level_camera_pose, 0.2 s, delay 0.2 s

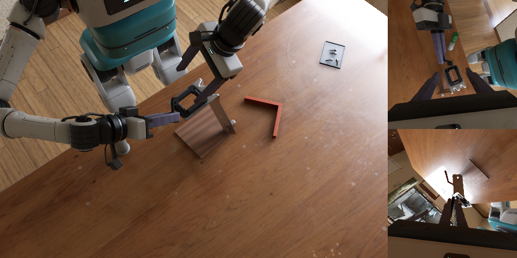R -58 828 465, 71 53 47, -70 54 46, 8. L -10 740 514, -42 91 3, -47 -25 85, 86. Base. Camera 1828, 0 89 46, 100 0 0
R485707366571553547430554546008 L498685378458591503453475585086 B500500500

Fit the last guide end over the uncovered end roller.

R491697372577538551449585514007
